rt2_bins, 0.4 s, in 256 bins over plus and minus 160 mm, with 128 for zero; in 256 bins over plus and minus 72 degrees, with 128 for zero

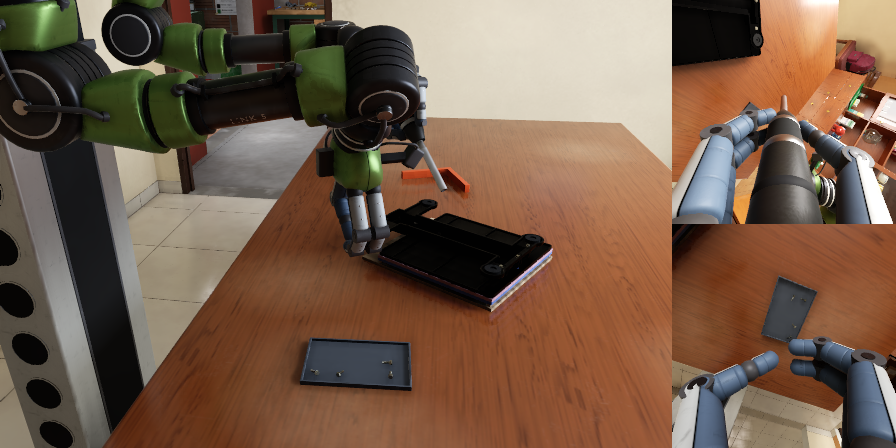R 407 -123 183, 0 0 -100, 50 -87 0, 10, tips 0 -14 129, 12 13 130, -12 13 130. L 460 105 279, 47 -57 -67, 56 -39 73, 20, tips 0 21 145, 12 -17 146, -12 -15 145. Base. Camera 505 -747 511, -17 89 -42, 98 18 -2

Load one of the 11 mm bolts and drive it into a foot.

0 128 129 128 128 128 128 235 128 128 128 128 128 128 128 128 128 128 129 128 128 128 128 245 128 128 128 128 128 128 128 128 128 126 116 127
